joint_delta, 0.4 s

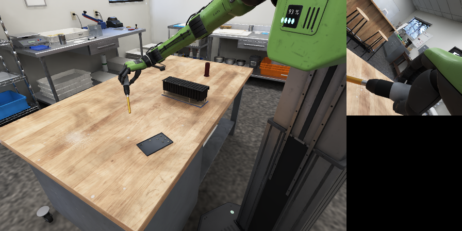R joints -22 64 43 51 47, 355 -665 223, 55 -13 -82, 82 28 51, 28, tips 15 24 124, 24 67 125, 7 66 125, -10 43 56. Torso joints 854. Base. Camera 522 267 606, -36 -76 -54, -91 42 0

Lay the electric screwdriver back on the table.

R478462553369655485t503523493i498490497m500493498r500500500 B500500500
